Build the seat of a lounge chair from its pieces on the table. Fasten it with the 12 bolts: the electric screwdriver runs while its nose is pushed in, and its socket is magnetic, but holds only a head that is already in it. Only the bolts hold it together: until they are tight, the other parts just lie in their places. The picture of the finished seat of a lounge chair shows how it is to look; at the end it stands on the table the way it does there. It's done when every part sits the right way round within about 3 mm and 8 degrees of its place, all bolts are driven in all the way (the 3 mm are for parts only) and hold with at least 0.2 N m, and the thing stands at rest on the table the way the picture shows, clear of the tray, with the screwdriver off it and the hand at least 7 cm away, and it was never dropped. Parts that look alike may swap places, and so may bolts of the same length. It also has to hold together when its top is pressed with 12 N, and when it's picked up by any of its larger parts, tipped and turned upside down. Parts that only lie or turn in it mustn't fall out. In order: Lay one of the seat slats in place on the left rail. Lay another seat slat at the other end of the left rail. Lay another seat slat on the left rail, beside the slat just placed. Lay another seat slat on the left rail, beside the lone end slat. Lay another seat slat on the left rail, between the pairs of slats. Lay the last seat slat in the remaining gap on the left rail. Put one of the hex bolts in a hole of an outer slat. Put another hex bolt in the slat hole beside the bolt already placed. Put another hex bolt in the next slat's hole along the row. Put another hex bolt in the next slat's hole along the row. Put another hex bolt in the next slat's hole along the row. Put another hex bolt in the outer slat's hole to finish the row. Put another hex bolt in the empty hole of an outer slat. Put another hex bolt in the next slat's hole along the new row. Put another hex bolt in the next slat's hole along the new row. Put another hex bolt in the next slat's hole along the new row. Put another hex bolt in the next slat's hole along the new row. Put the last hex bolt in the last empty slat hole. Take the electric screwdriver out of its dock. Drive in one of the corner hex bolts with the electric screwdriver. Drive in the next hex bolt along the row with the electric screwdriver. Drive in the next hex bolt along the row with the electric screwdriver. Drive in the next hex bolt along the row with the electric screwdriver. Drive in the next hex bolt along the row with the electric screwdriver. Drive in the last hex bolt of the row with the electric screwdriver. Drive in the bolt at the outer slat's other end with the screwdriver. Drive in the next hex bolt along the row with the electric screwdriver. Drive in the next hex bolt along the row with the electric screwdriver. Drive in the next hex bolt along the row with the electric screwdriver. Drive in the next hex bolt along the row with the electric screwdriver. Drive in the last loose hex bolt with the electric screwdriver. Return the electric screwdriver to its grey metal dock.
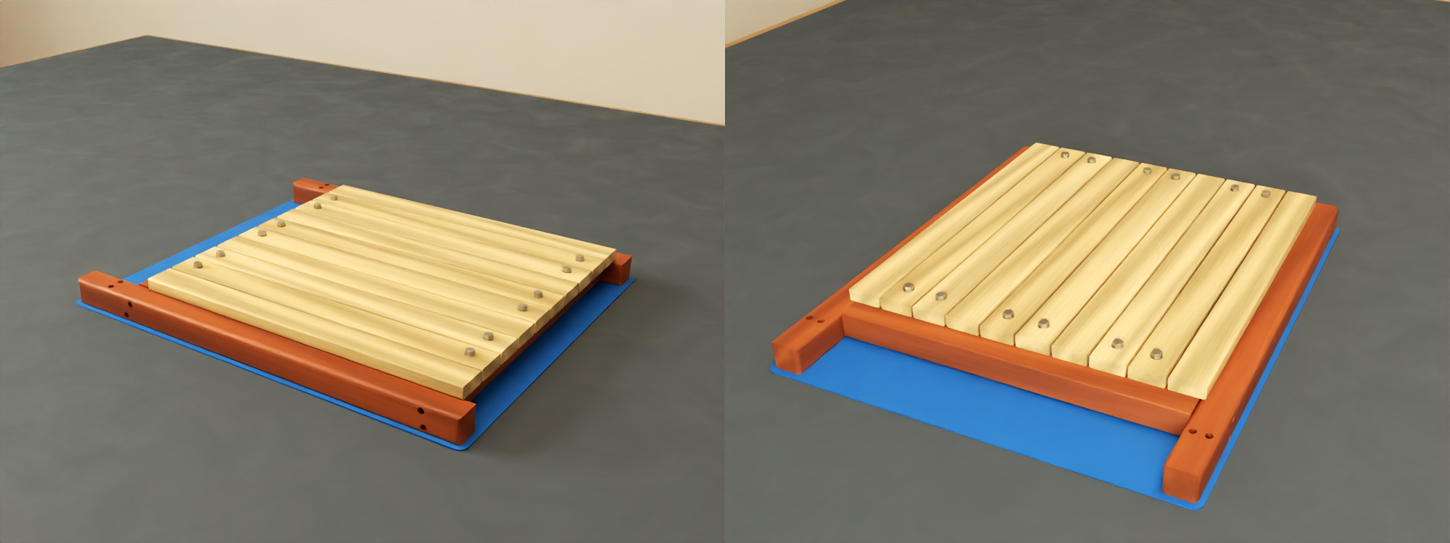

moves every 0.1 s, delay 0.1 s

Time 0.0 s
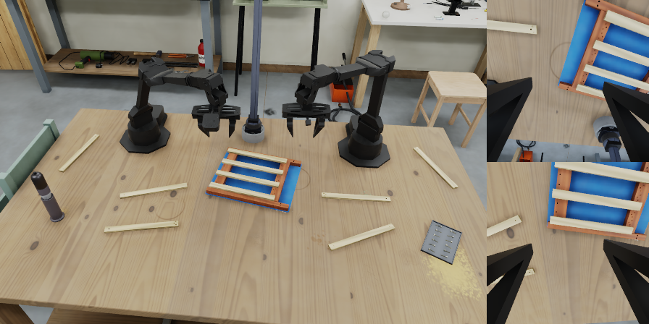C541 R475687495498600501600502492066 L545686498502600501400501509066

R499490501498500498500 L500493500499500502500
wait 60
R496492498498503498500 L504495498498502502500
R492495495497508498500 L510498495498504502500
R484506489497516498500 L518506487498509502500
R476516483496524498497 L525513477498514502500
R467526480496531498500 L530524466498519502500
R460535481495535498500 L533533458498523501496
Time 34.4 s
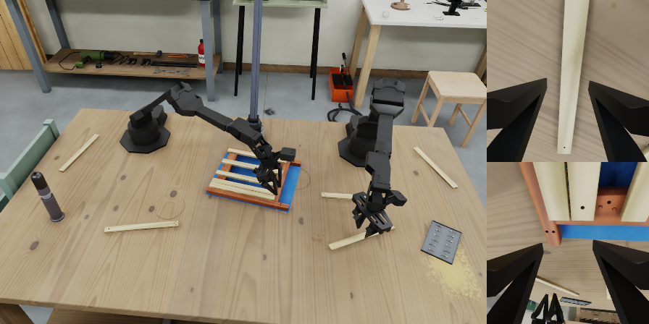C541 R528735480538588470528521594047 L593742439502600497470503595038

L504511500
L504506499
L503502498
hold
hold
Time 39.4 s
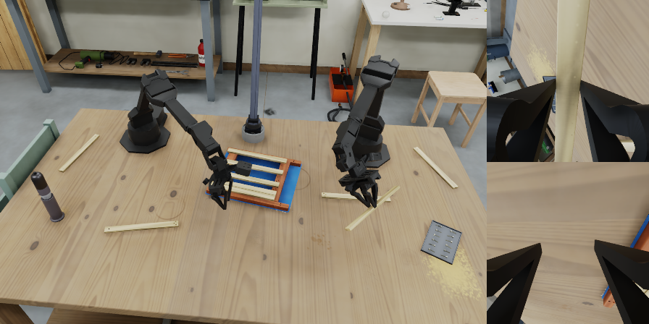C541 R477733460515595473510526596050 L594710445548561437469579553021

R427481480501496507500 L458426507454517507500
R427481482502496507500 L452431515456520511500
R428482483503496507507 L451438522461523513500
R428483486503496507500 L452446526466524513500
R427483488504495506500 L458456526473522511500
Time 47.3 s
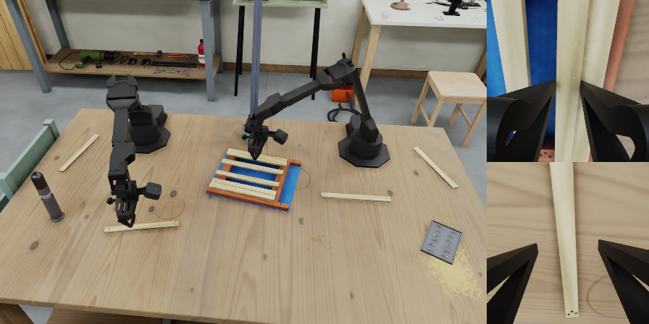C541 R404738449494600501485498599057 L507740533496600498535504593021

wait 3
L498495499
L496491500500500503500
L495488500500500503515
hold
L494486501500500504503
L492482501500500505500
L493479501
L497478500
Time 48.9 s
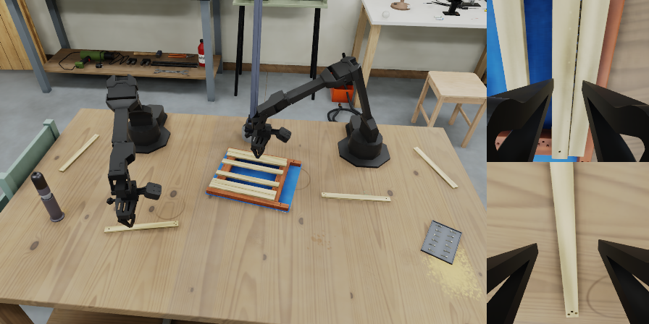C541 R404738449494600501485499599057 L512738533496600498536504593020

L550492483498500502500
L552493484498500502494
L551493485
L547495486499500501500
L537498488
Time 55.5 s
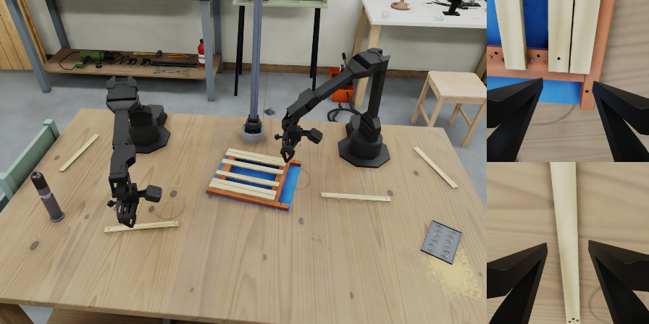C541 R403743449494600500485499599034 L538735526498600496535505593046

R499509498499500499500
R499505498
R498500497
R498498497
hold
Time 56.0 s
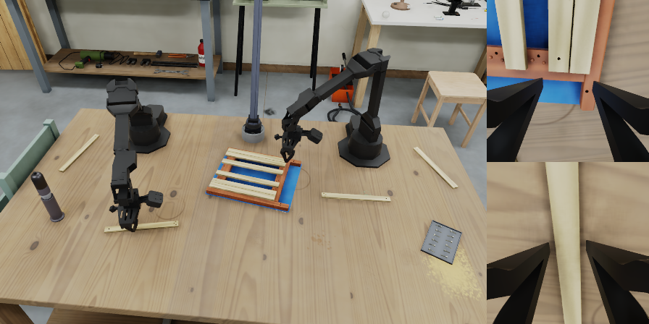C541 R404747449494600501485499599034 L538735526498600496535505593046

R498495497498500500479
hold
hold
hold
hold
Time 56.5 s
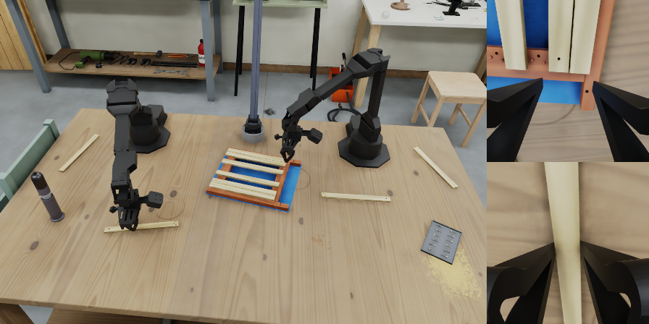C541 R404748449494600501485498599021 L538735526497600496535505593046

hold
R498494497499500500490
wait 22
R500486494497500499500 L495490498499500503500
R501476492495500499500 L496492499
R506466492495503497500 L496493500499500502500
R512457494495507495500
R523448498497514491500
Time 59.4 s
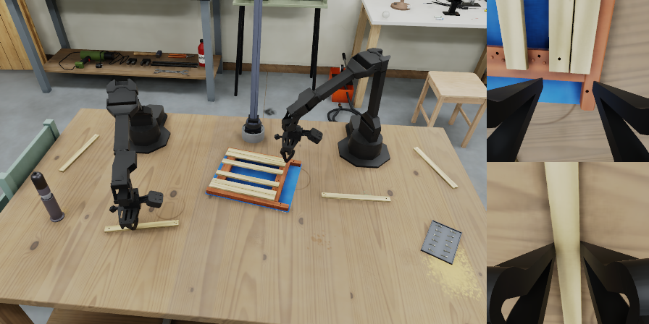C541 R404745449496600502487498599021 L538735525498600496535505593046

R534443505500521487500
R547442511505528482500
R558442515508532478500
R565443517512534476500 L496492500500500503500
R568443518515535475500 L497491500500500504500
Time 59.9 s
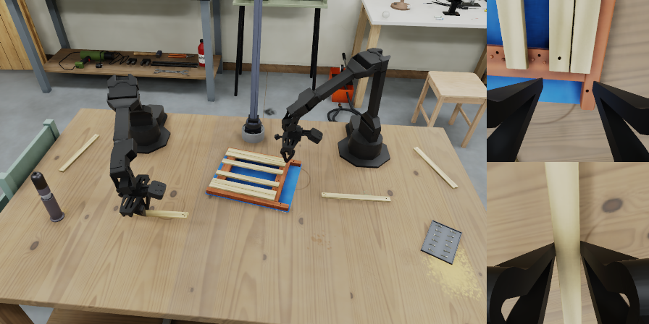C541 R418733454515598511520486597021 L538735525498600496535505593046

R569441520518534475500 L493486498502498509500
R568440521521533476500 L486479496503496514500
R566438521524532476500 L474466489504492522500
R564438520526530477500 L461452483505489529500
R562437520529529478500 L451441475505487534500
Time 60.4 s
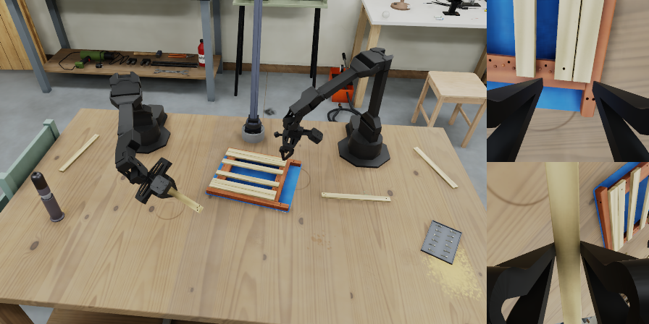C541 R445717464555580526555442560021 L533730524482598500529505596046

R559437520532527479500 L446434468504486536504
R555441518535525480500 L448436463503486534500
R550447516538522482500 L452440461502486531500
R544450515540519483500 L456440458501487529500
R540450513541517484500 L459438456500488528500
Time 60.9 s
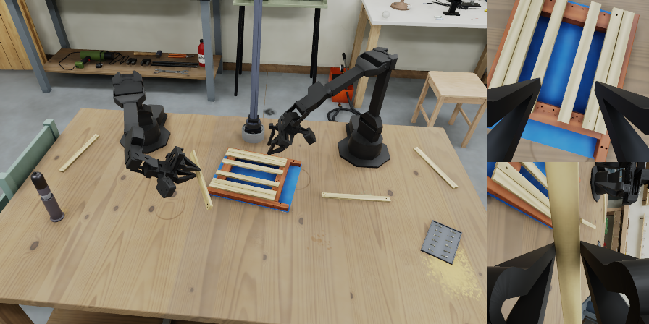C541 R465700470581548535551414500021 L515710512445584498508508599050

R535453511542514485500 L462438454499488527500
R531455510543512486500 L465437452499488526506
R526457509543509486500 L469437450498488525500
R522459507543507487500 L472436449498488524500
R518462505543504487500 L475436448497488523500
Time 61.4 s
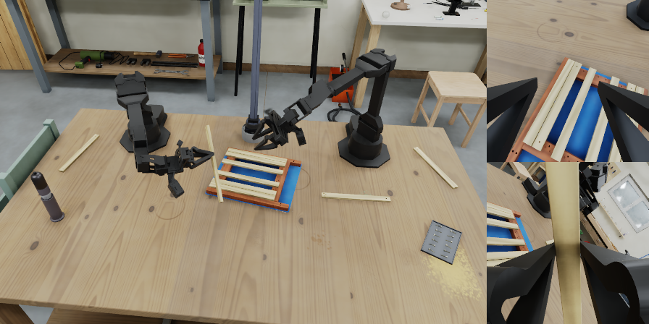C541 R476686473592512537533426441021 L502691494423563488491508599056

R515464502543502488500 L476436447497489522500
R511468501543499488500 L475443451496491520500
R507472500543497488500 L473452456496493517500
R504479499541495488500 L471466467497495513500
R502486498538494489500 L470477479498497510500
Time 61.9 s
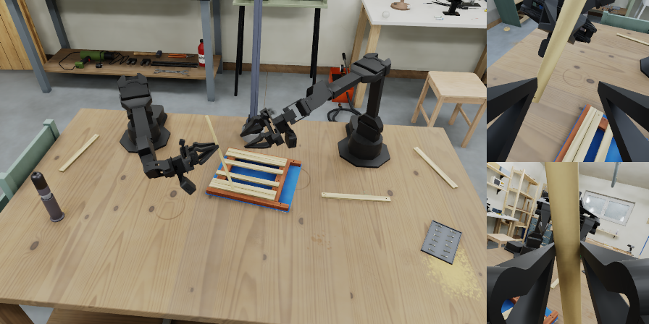C541 R480677473592478533526471408021 L492675477413544477478508597056

R500492498530494491500 L473485488
R499496499522495493500 L478488494
R499496501513496495500 L484488499
hold
hold
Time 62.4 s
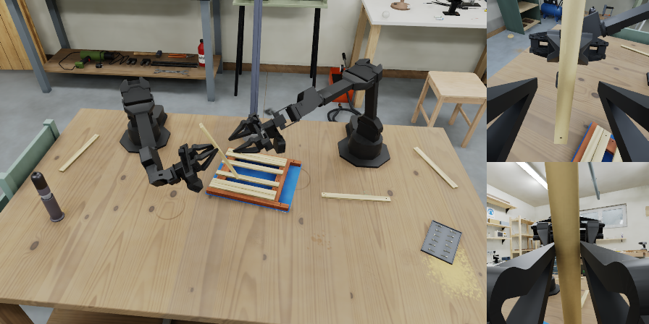C541 R480677472588462529530498405021 L485676473412541476476507597056

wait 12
L497485501
L495486500
L491488499498501503489
L487490498498501502500
L484492498498501502483
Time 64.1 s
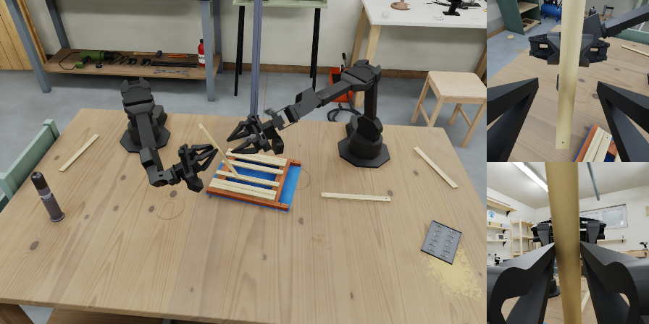C541 R480677472588462529531499405021 L483676472412541476476507597046

L482493499
L483492500498501502494
L485490500
L489488500
L492487501
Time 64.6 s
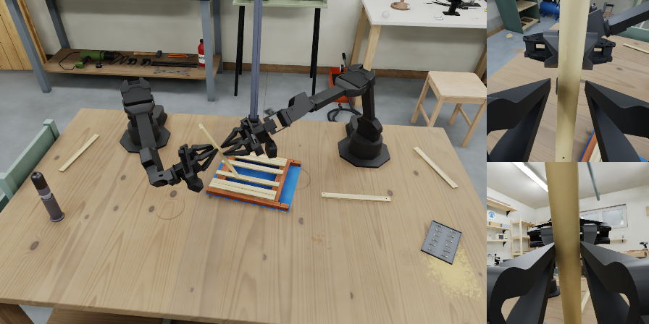C541 R480677472588462529531499405021 L478679471413542476477507597032

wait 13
L497484502
hold
hold
L497484503499500503500
hold
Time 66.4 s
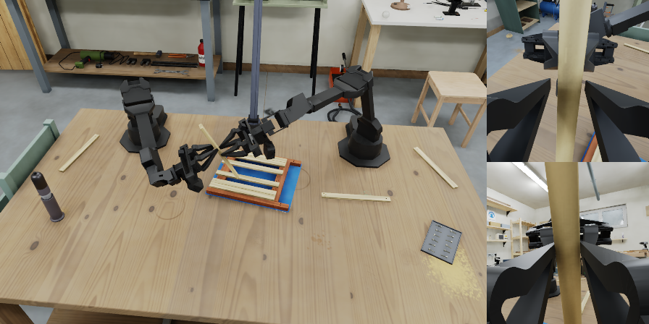C541 R480678472588462529531499405021 L477679470413542476477507597032

hold
L497485503499500502481
hold
hold
L497484502498500503500
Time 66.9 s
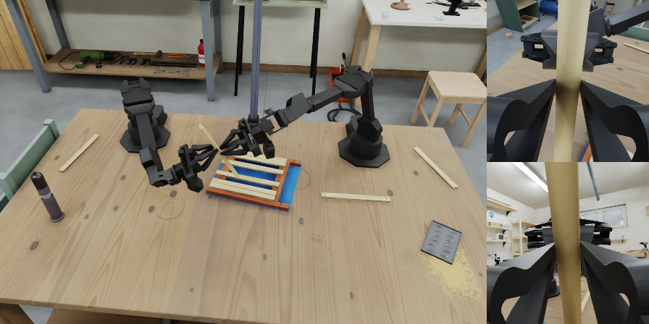C541 R480678472588461529531499405021 L477680471413543476477507597021

hold
hold
L498484502498500503490
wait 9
R501492502499499499519
hold
hold
hold
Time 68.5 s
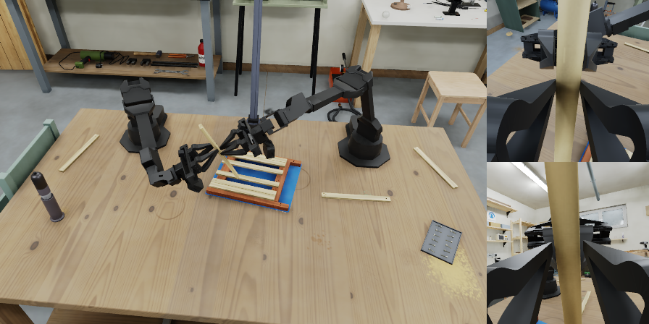C541 R480678472588461529531500405038 L477680471413543476477507597020

hold
hold
hold
hold
hold
hold
hold
hold
hold
hold
hold
hold
L498484502
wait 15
R497493501499500498500 L502479502498500504500
R491496498 L508473503
R482495498498501498500 L514471506
R471493498497501498500 L521469510498500502500
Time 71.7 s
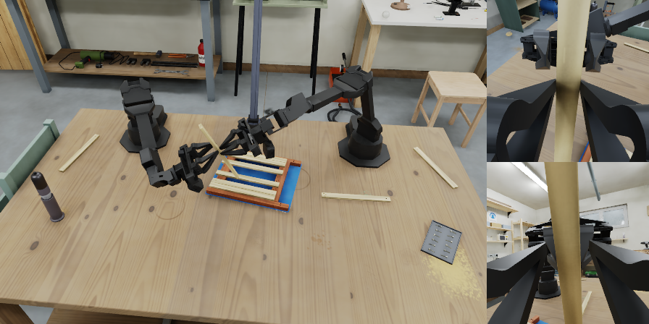C541 R479678472587461529532500405040 L477680471413543476477507597020

R460493501499502502500 L523472518498502500500
R452492506502502507500 L523481529499504497500
R446491514506504515500 L521496541500507493500
R442494519510506523500 L517509552501510489500
R439502521513509529500 L514518559501512486500
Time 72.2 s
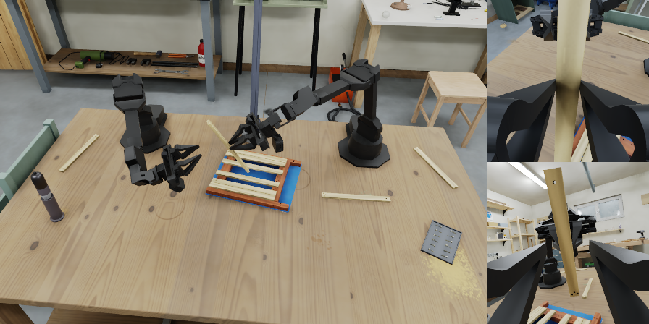C541 R462682473593472523528513405040 L485682481417552482483507598020

R437511521514511533504 L513525559501513484500
R436519520515513534500 L513533555500513481500
R435524518515515533500 L514542551500513479500
R435526517514516532500 L517544548500513477500
R434528517514516531500 L520546547500513476500
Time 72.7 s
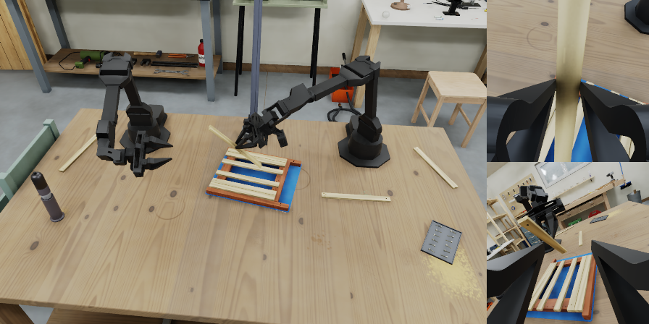C541 R437692480599513505499542409044 L490700502433574497503506600020

R433528518514517529500 L522547546499513475500
R432528519514518528504 L523546546497513474500
R431527520514518527500 L522543544495513473500
R430526520514519526500 L521541541493513472500
R430525521514519525500 L517539534492512472500
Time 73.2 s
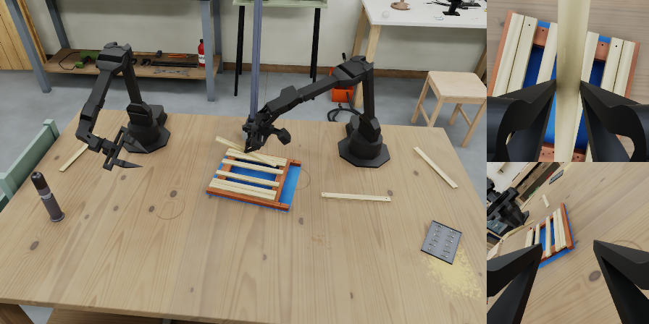C541 R410705487586550490461554425048 L499721519466594504522504598020

R432524522514520524500 L512535526491511474500
R434523524514520524500 L505526517491509480500
R434521525514520523503 L500517511492506486500
R434519528514520523500 L496507506494504492500
R433518531514521522500
